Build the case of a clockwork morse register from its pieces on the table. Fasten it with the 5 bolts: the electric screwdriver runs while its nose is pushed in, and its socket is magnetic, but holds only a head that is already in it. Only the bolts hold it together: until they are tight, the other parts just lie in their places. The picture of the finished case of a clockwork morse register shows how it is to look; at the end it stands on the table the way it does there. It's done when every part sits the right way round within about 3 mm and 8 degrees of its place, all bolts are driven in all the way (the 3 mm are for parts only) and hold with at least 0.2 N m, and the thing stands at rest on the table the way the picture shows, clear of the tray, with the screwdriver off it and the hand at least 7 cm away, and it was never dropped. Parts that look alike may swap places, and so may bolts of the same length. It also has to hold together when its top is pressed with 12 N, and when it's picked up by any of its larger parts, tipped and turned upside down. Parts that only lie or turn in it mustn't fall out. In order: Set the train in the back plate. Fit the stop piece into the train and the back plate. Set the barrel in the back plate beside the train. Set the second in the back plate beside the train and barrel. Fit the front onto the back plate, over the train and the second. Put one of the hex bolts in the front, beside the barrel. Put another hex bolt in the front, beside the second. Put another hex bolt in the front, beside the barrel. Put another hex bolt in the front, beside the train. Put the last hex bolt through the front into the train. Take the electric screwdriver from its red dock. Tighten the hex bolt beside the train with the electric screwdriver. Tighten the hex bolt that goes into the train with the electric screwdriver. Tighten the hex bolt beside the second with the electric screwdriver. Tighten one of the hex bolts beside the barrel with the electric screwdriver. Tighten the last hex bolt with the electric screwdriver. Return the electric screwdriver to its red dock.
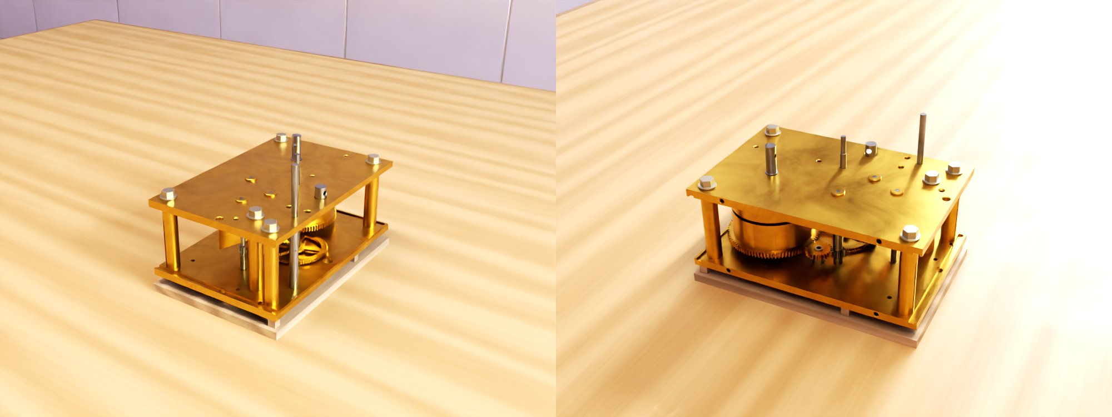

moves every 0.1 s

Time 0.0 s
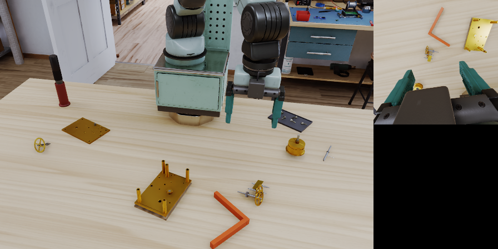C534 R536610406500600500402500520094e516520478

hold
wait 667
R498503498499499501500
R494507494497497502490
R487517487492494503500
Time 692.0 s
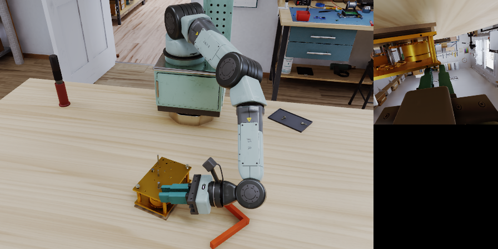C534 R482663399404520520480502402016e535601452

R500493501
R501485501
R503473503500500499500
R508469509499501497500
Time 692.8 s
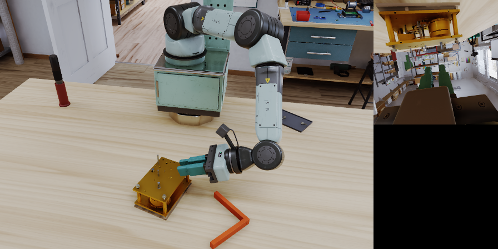C534 R497651413408536519481502402016e547575459

R539511534498501488500
R539511533498501488500
R540510534498500488500
R541510535498500488500
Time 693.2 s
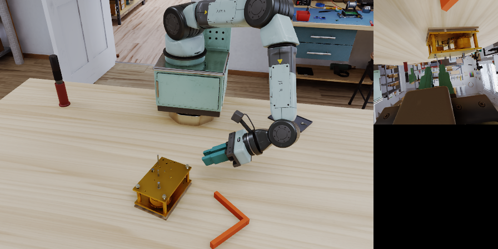C534 R514656429417552517482502402016e553563468

R540509535498500488500
R539508536498501488500e511478521
R539508536498501487500
R539508534498500488500
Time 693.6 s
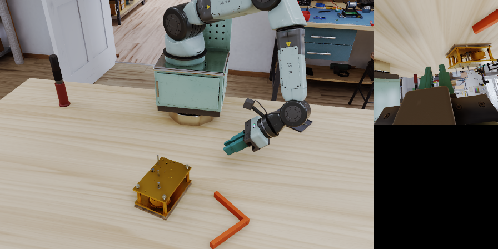C534 R531660444428567515482502402016e558553477

R540508534498500488500
R540509534498500488505
R541509535498500487500
R541508535498500487500
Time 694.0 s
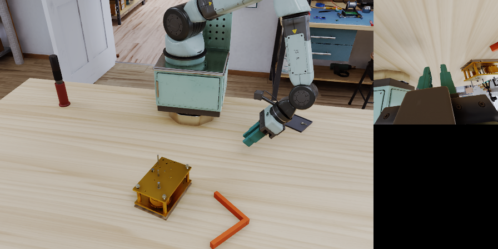C534 R549664460441580512483502401021e561546485

R542508536498500488497
R542509536498500488500
R539509533498500488500
R540508533498500488500
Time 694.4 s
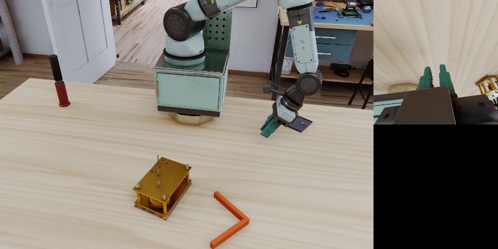C534 R568668475457590509484502401018e564542493

R541508534498500488500
R542508535498499487500
R541508534498500487500e510498522
R541507534498500488500
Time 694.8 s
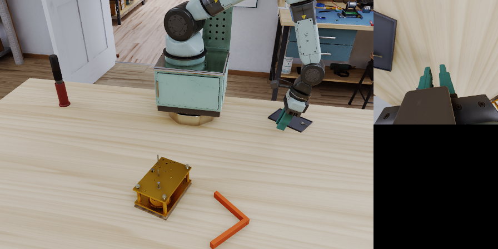C534 R586671491474596506484501401018e568541502

R542508534498500488500
R542508533498499487500
R542507534497499487500
R538507532498500489500
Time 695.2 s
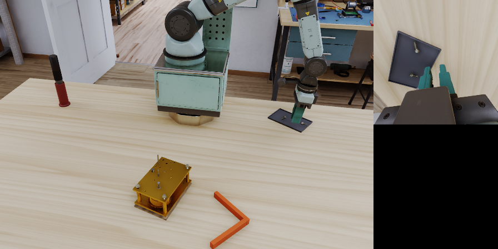C534 R602674504490599502485501401018e573542512

R529510524499500491500
R519512515499500494500
R508512507499500497500
R502509502
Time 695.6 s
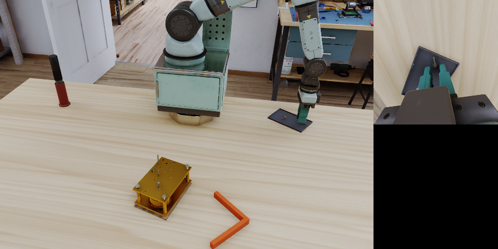C534 R611680511499600500485500401018e577546518

R500505500
hold
R499500500
hold
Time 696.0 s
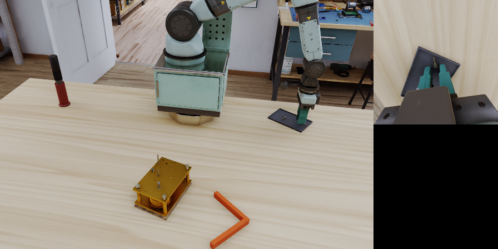C534 R611680511500600500485500401018e578547518

hold
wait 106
R500502500
R500504500
R500505500
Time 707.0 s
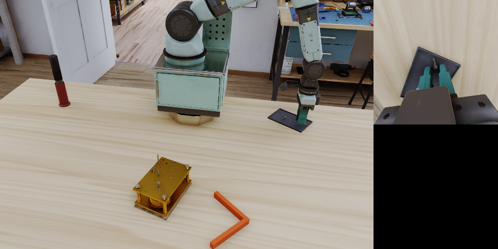C534 R611681511500600500485500401018e578548517

R500505500
R500505500
R500504500
R500503500
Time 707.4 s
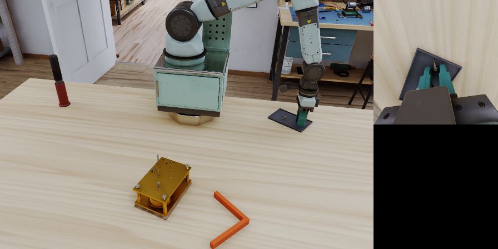C534 R611683511500600500485500401018e579550517

R499502500
R499503500
R500503500
R500500500
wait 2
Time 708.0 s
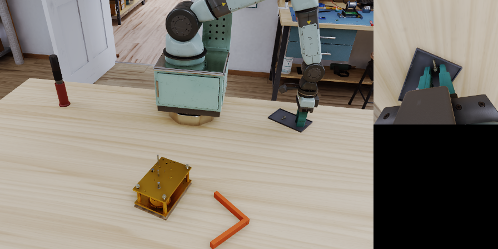C534 R610684511500600500485500401018e579550517

hold
hold
hold
R501500500500500500482
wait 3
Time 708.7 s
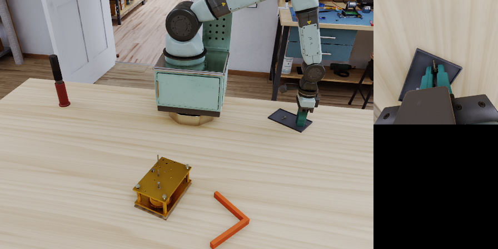C534 R611684511500600500485500401011e579550517

hold
R500498501
R500495501
R500492500
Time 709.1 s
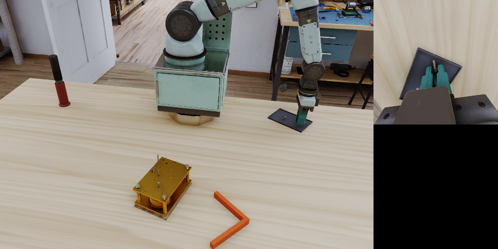C534 R611682512500600500485500401011e579549518

R499489500
R499488500
R500489500
R500493499
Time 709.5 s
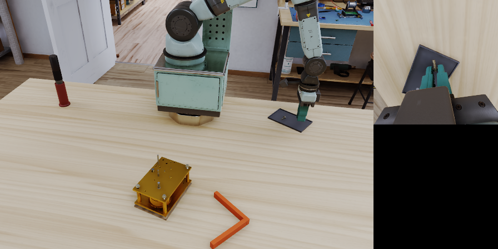C534 R611678511500600500485500401011e577545518

R500496499
hold
hold
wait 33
R499497499
